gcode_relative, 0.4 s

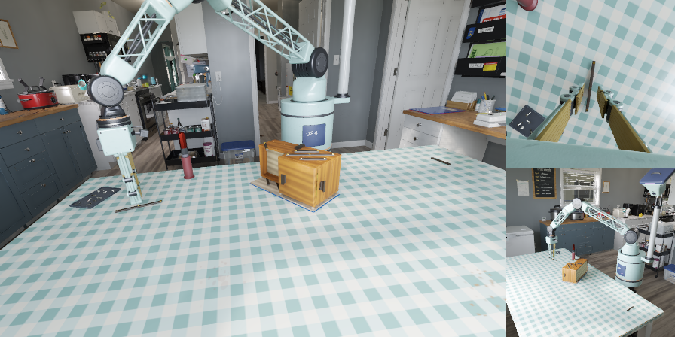R 569 -775 53, 1 1 -100, 97 26 1, 36. Base. Camera 1328 -423 430, -92 7 -39, 10 99 -6

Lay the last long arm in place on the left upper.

G91 G1 X0.2 Y0.5 Z-2.0
